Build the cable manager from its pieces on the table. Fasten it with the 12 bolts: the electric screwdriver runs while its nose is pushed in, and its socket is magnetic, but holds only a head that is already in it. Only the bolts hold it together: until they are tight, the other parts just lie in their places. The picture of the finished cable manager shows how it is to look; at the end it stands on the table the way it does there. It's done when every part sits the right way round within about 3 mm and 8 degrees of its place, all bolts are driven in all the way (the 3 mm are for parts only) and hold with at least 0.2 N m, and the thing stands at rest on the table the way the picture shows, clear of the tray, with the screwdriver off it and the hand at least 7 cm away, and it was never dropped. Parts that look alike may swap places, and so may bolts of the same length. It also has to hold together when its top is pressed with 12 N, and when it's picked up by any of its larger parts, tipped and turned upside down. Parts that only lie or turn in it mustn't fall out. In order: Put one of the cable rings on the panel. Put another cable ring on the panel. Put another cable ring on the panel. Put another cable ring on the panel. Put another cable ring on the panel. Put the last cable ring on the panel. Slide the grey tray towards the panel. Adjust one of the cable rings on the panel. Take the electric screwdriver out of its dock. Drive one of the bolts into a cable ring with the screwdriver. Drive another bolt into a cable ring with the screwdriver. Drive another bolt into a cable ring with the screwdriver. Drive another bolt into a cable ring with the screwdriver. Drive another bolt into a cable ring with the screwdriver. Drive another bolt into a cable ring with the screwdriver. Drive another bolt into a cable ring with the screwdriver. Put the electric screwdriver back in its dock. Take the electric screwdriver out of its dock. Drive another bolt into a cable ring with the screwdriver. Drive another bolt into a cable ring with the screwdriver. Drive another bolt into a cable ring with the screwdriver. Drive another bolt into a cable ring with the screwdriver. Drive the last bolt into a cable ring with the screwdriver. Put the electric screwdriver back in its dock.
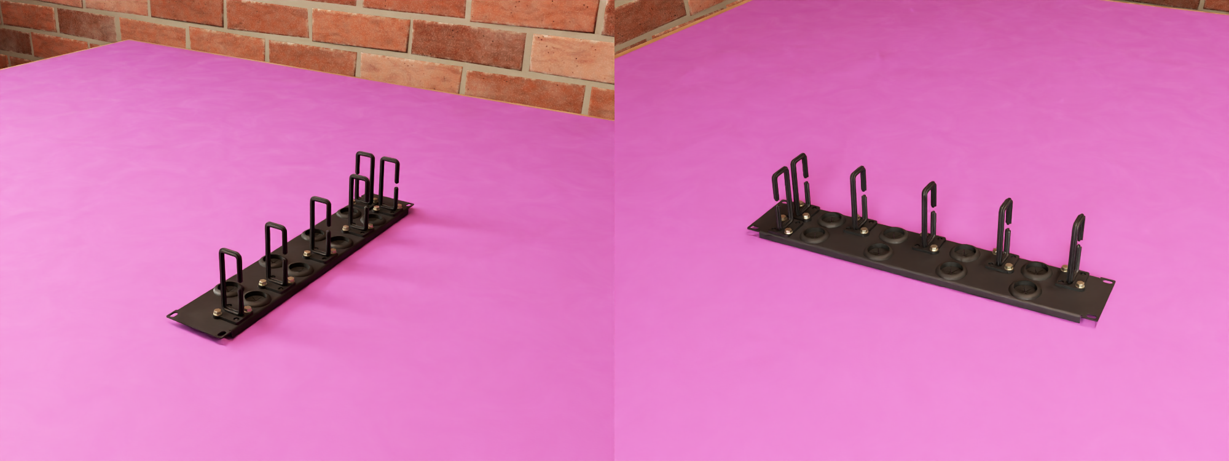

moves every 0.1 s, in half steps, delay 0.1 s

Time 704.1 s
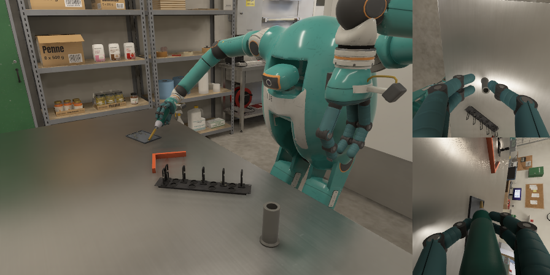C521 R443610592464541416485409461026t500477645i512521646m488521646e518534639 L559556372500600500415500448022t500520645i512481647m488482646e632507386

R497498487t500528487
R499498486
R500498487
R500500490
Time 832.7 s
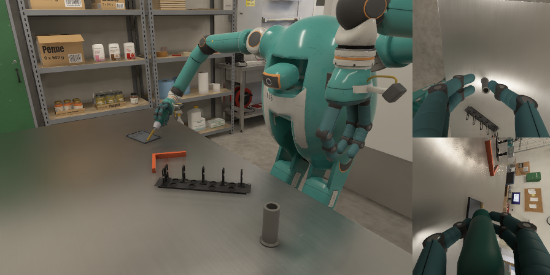C521 R442611590470540413486408462026t500477645i512521646m488519646e503527628 L559556372500600500415500448022t500520645i512481647m488482646e632507386

R498500494
R496500495501498502500
R497500497502496506500
R499500496508488522500
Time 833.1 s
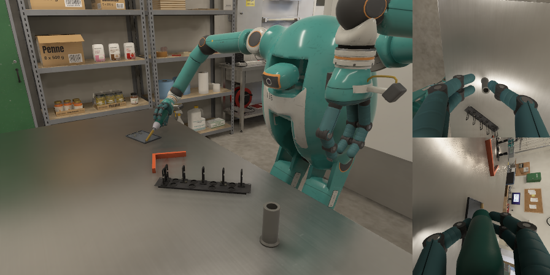C521 R441611589470540413487408462026t500477645i512521646m488519646e502527628 L559556372500600500415500448022t500520645i512481647m488482646e632507386

R499500496515480540500
R501500494518476547500
R503500495517478543500
R503500495505494512500
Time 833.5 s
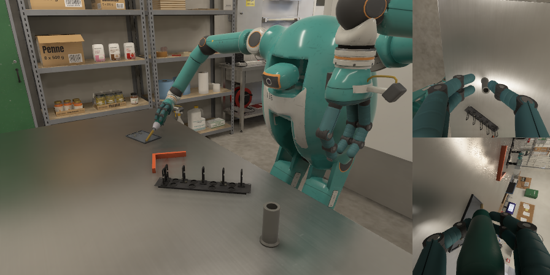C521 R442611589471541413518414453026t500477645i512521646m488519646e503528628 L559556372500600500415500448022t500520645i512481647m488482646e632507386

R503498495491514474500
R502496496481526448500m500482494
R500494497476530437500
R499498498477532434500
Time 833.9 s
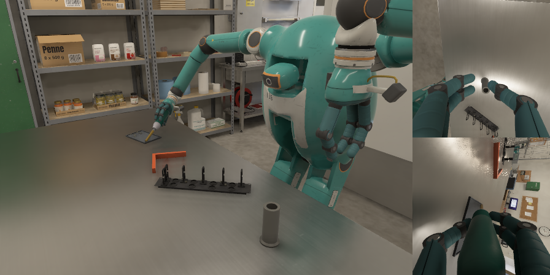C521 R442610588470540413494409460026t500477645i512521646m488519646e503527629 L559556372500600500415500448022t500520645i512481647m488482646e632507386

R499500498478532435500
R499500498478530438500
R497500500480526447500
R497502500492510478500
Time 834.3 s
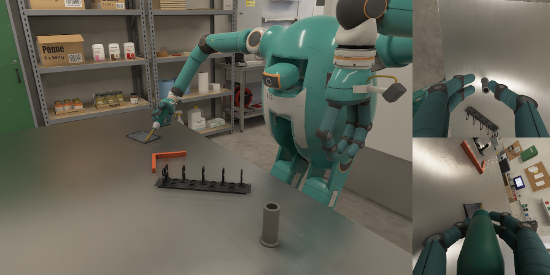C521 R442610589469540414442420484026t500477645i512521646m488520646e502526628 L559556372500600500415500448022t500520645i512481647m488482646e632507386

R497504500506492516500t500528488
R497502500516478544500
R499502498523470559500
R500500497525466565500t500528487e496500498
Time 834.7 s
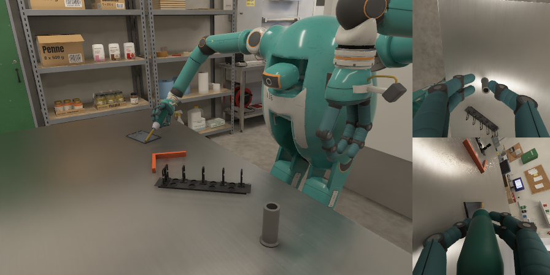C521 R441611589469539413460412474026t500477645i512521646m488519646e503528628 L559556372500600500415500448022t500520645i512481647m488482646e632507386

R502500496526466566500
R502500496526466569500
R502498496526466569500
R502500499521470557500
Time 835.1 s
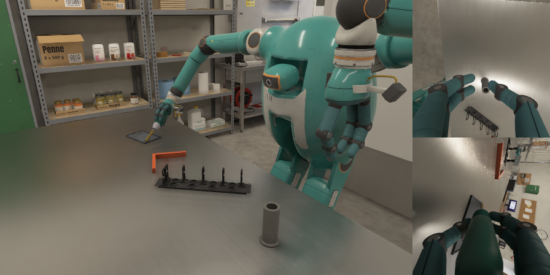C521 R441611589470540413513412454026t500477645i512521646m488519646e503527628 L559555372500600500415500448022t500520645i512481647m488482646e632507386

R498496501516478541500
R495488504505494512500
R496480508495508481500
R499474511484522456500
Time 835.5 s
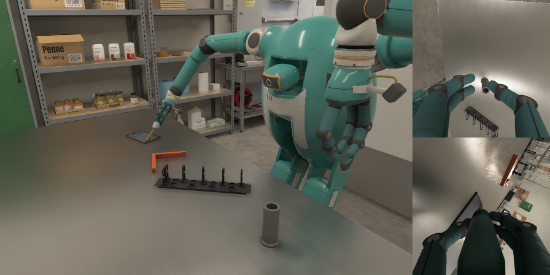C521 R441610589471541413535420451026t500477645i512521646m488519646e503527629 L559556372500600500415500448022t500520645i512481647m488482646e632507386

R499470511479528443500
R498472510480526447500
R498478507484520459500
R501488504492512475500
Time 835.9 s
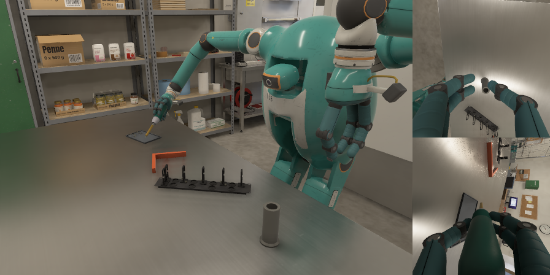C521 R441604591471540413494409460026t500477645i512521646m488519646e504523629 L559556372500600500415500448022t500520645i512481647m488482646e632507386

hold
hold
R501500502498500501500
hold
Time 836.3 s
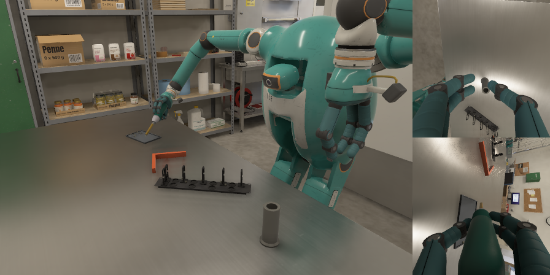C521 R441603592471540413486408462026t500477645i512521646m488519646e504522630 L559556372500600500415500448022t500520645i512481647m488482646e632507386

hold
R500498500
hold
hold
R500498500
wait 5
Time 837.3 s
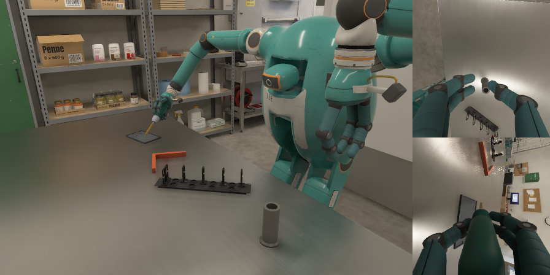C521 R441603592470540413486408463026t500477645i512521646m488519646e504522630 L559556372500600500415500448022t500520645i512481647m488482646e632507386

hold
hold
hold
hold
hold
Rm500483494
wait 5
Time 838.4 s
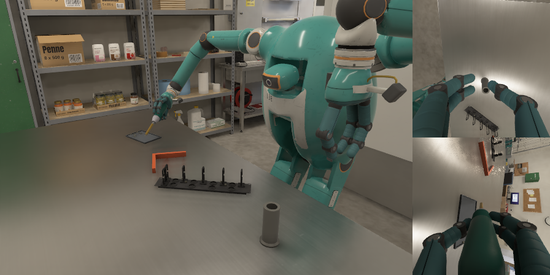C521 R441603592470540413486408463026t500477645i512521646m488519646e504522630 L559556372500600500415500448022t500520645i512481647m488482646e632507386

hold
hold
hold
hold
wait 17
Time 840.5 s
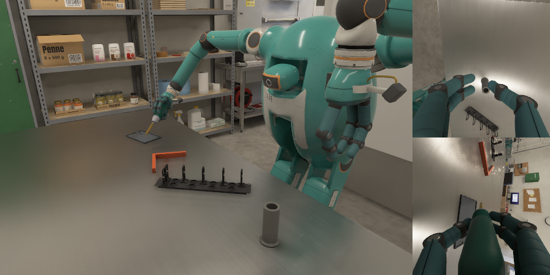C521 R441603592470540413486408463026t500477645i512521646m488519646e504522630 L559556372500600500415500448022t500520645i512481647m488482646e632507386

hold
hold
hold
hold
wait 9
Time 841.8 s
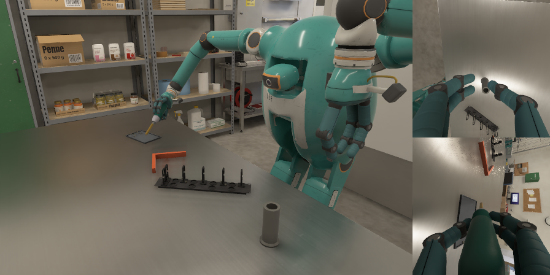C521 R441603592470540413486408463026t500477645i512521646m488519646e504522630 L559556372500600500415500448022t500520645i512481647m488482646e632507386

Rt500529486
hold
hold
Rt500528487
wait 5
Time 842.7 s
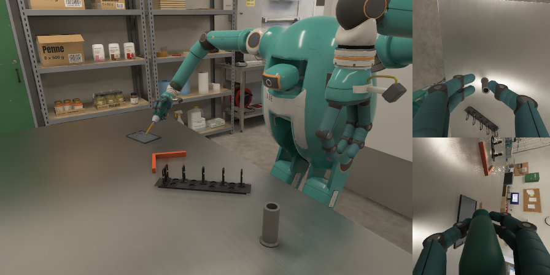C521 R441603592470540413486408463026t500477645i512521646m488519646e504522630 L559556372500600500415500448022t500520645i512481647m488482646e632507386

hold
hold
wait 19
L498500501500498500500i500501500
L495502507503492500500t500495499i500504499m500503499
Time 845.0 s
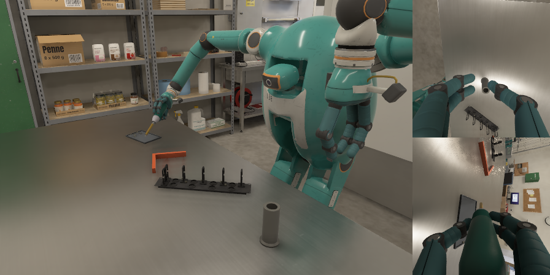C521 R441603592470540413486408463026t500477645i512521646m488519646e504522630 L559556372500600500415500448022t500520645i512481647m488482646e632507386

L487506516507484499500t500489496i500509497m500508497
L478512526513472497500t500481492i500515494m500515495
L468518537516460494500t500482492i500514494m500514495
L460524546519452492500t500483491i500515494m500515494
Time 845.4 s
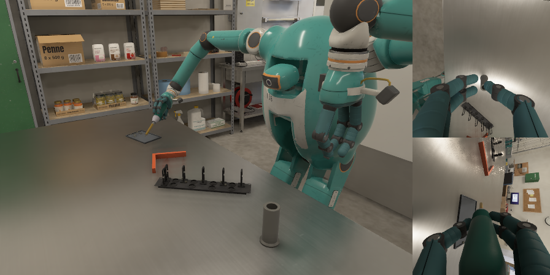C521 R441603592470540413486408463026t500477645i512521646m488519646e504522630 L555557376501600507424505435000t500507640i512492643m488491643e627510385

L456526554521446491500t500490496i500510497m500510497
L459526554520444489500t500493498i500508498m500508498
L459524554520446486500t500495499i500506499m500505499
L458526556521446485500t500511506i500492504m500492504
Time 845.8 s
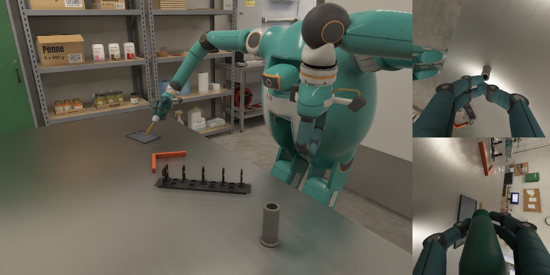C521 R441603592470540413486408463026t500477645i512521646m488519646e504522630 L546563388503598522456521413000t500502639i512496642m488496643e617516384

L455530558522446482500t500511506i500492504
L456530560520448481500
L456526560521448478500
L456524557519448476500
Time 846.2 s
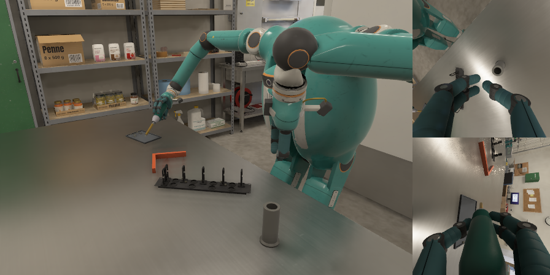C521 R441603592470540413486408463026t500477645i512521646m488519646e504522630 L538568400504593536491536407005t500512645i512490646m488490646e610520384

L455526558520450473500
L457526558518452472500
L459528560519452469500
L459528557517452468500
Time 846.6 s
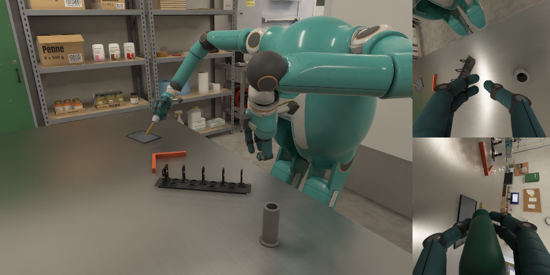C521 R441603592470540413486408463026t500477645i512521646m488519646e504522630 L527574414506585552537547420007t500513645i512489647m488489646e597527386

L458528556519454466500
L458528556518456465500
L456530557518456462500
L456530557517458460500
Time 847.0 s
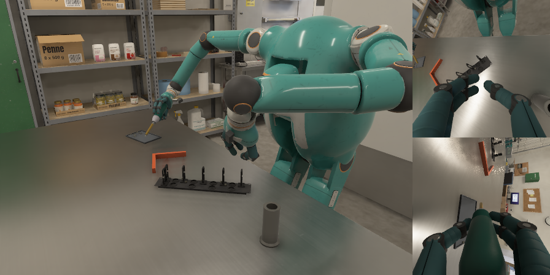C521 R441603592470540413486408463026t500477645i512521646m488519646e504522630 L518580427507575565573541445007t500513645i512489647m488488646e587534390

L456530557518460459500
L456528554517462458500
L458528553516464456500
L460528552516466456500
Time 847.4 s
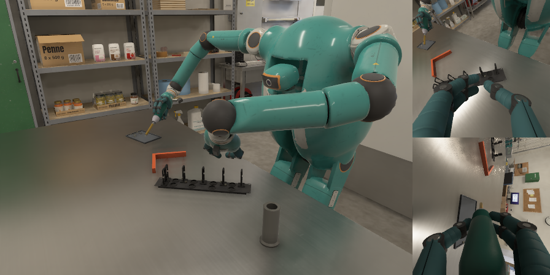C521 R441603592470540413486408463026t500477645i512521646m488519646e504522630 L508586439509564577595519474007t500513645i512489647m488488646e576540397

L462530552516468456500
L470528551514472460500e456498528
L475526549512478464500e454470523
L482522541510482474500e460468520
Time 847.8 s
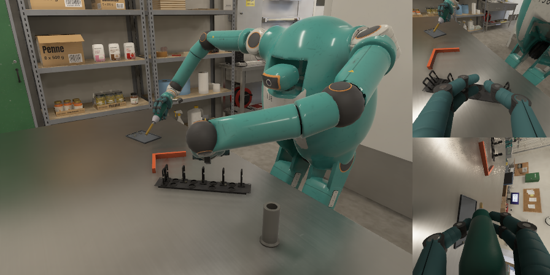C521 R441603592470540413486408463026t500477645i512521646m488519646e504522630 L501592451509552585599489496007t500513645i512489647m488488646e566540404

L489524537506488482500e470480520
L495520538502494490500
L499522540501496494500e489502512
L504520536
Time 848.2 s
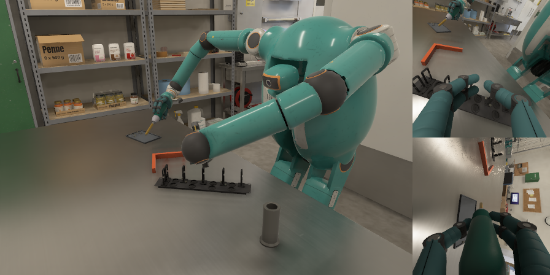C521 R441603592470540413486408463026t500477645i512521646m488519646e504522630 L499596458509547588597478502007t500513645i512489647m488488646e562538407

L504516530
L505512522
L503506513
L501502504
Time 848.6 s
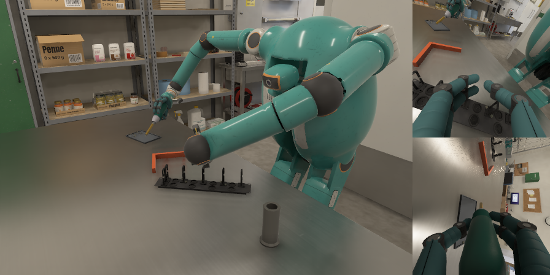C521 R441603592470540413486408463026t500477645i512521646m488519646e504522630 L499600465509547588597476503007t500513645i512489647m488488646e561539408

hold
hold
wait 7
Rm500484495
hold
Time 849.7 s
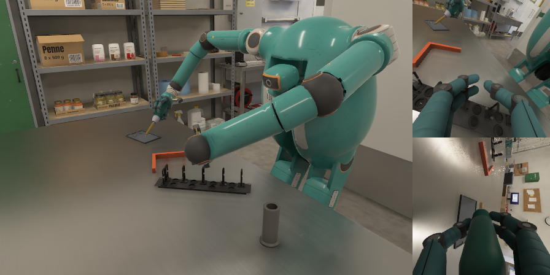C521 R441603592470540413486408463026t500477645i512521646m488519646e504522630 L499600465508547588597477503007t500513645i512489647m488488646e561539408

Rt500529486
Rm500483494
hold
hold
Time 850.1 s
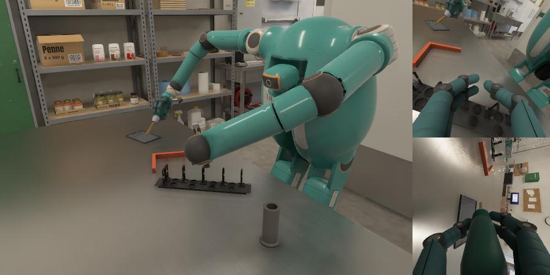C521 R441603592470540413486408463026t500478645i512521646m488520647e504522630 L499600465508547588597477503007t500513645i512489647m488488646e561539408

hold
hold
hold
hold
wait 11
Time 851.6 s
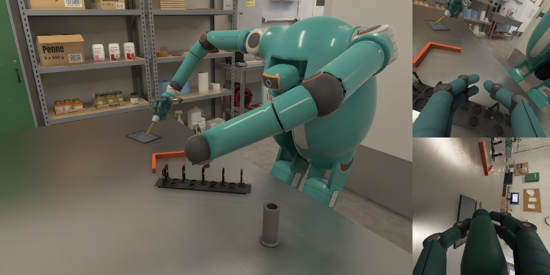C521 R441603592470540413486408463026t500478645i512521646m488520647e504522630 L499600465508547588597477503007t500513645i512489647m488488646e561539408

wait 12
Rt500528487
hold
hold
hold
hold
hold
hold
hold
hold
hold
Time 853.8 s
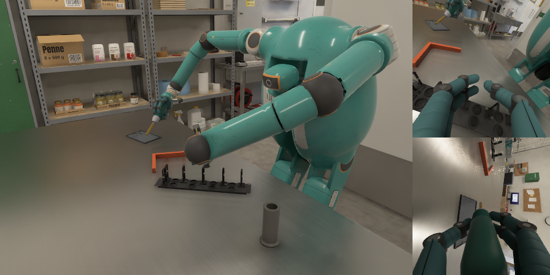C521 R441603592470540413486408463026t500477645i512521646m488520647e504522630 L499600465508547588597477503007t500513645i512489647m488488646e561539408

hold
hold
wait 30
R499498498499498498500
R496496498499494496500
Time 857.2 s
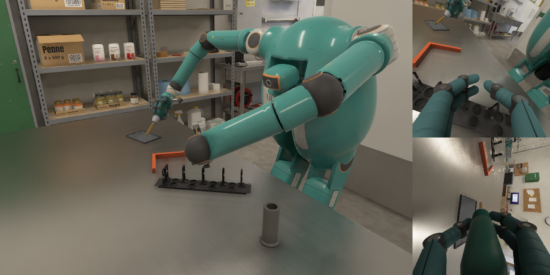C521 R441603592470540413486408463026t500477645i512521646m488520647e504522629 L499600465508547588597477503007t500513645i512489647m488488646e561539408

R492494494497486490500
R489488483493476485500
R490482472493466479500
R496470457495456475500
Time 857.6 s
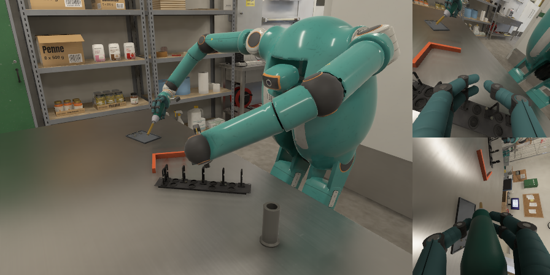C521 R439602589486538409483408464026t500477645i512521646m488520647e499529625 L499600465508547588597477503007t500513645i512489647m488488646e561539408

R506458441497448474500
R518448431501448476500
R527442426506448479500
R534442425509450485500
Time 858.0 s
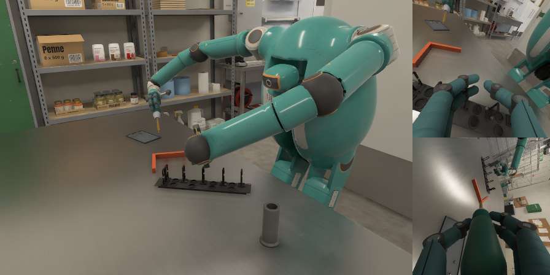C521 R442594578522537410481411459026t500477645i512521646m488520647e491534615 L499600465509547588597477503007t500513645i512489647m488488646e561539408

R536446424512454490500e475448469
R537446423516458497500 L500500500e497496500
R539446419517460502500
R535444420518464506500
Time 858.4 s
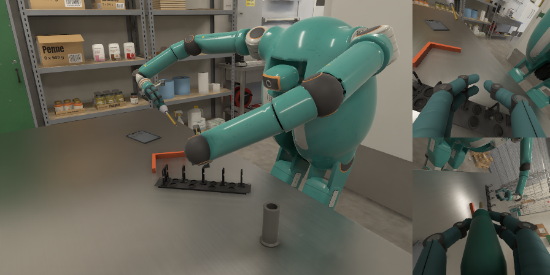C521 R450583562554542427491417445026t500477645i512521646m488520647e485524608 L499600465509547588597476503007t500513645i512489647m488488646e561539408

R535452417521464506500
R532454414520466512500
R533458411520470515500
R530460411520472518500
